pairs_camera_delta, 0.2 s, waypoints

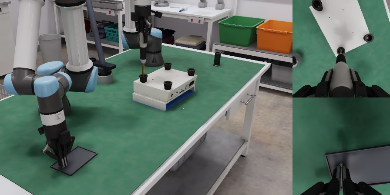R -293 218 1114, 10 93 34, 63 -32 71, 2. L -15 -279 1486, 0 91 42, 46 37 -81, 34. Camera 704, 1 -90 -43

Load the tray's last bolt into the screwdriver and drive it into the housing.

R: position x=+0 y=+2 z=+1 rotation rx=+0.0 ry=+0.1 rz=+0.0 grip=-2 | L: position x=+1 y=-1 z=+0 grip=-10
